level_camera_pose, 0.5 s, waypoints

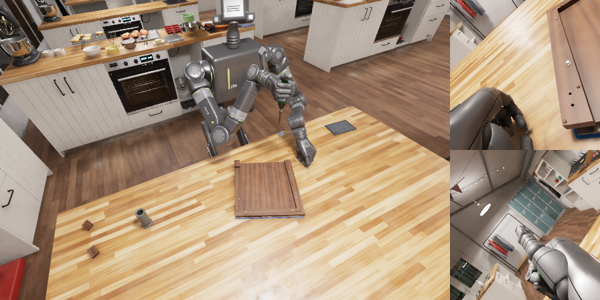R 243 379 697, 92 -4 -40, -40 -5 -91, 0, tips 66 95 80, 22 40 71, 5 38 70, -11 36 68, -28 41 73. L 341 853 759, 3 100 -7, -37 8 92, 3, tips 18 -34 106, 18 -60 108, 7 -43 74, -10 -40 66, -21 -39 60. Base. Camera 850, -5 69 72, 100 7 0
R561595424592496460460495409000t500500500i500500500m500500500r500500500l500500500 L585713440503600493463508592003t500500500i500500500m500500500r500500500l500500500 B500500500

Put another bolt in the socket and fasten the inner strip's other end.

Rt498501500i500502496m500502496r499501496l500501499 L585714440503600493463508592000t501493497i501506497m500500497r500500497l501500497
